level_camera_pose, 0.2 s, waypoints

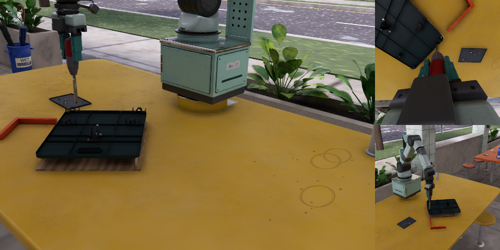R -341 254 1111, 0 100 0, -83 0 55, 35. Camera 479, 1 39 92, 100 -2 0
R415564528500600500417500555035

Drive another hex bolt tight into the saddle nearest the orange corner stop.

R415565528500600500416500555025
